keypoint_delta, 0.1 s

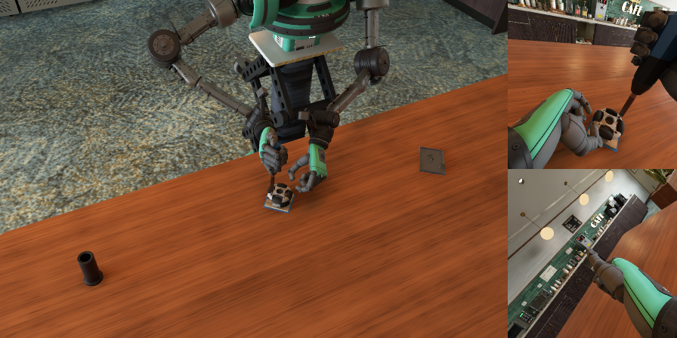R 121 828 889, 81 -5 -59, -59 -8 -80, 0, tips 65 95 80, 22 47 78, 5 45 77, -11 43 75, -30 52 79. L 130 998 944, -66 70 -27, -38 -1 92, 12, tips 17 -27 106, 17 -67 108, 6 -43 74, -10 -40 66, -21 -39 60. Base. Camera 1810, 1 70 71, 100 -2 0

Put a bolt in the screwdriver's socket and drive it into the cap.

R499500500500498501500499501t499500500i500501498m500500497r500501498l500501501 L500500500498501503502501495t500500500i500501500m500500499r500500499l500500500
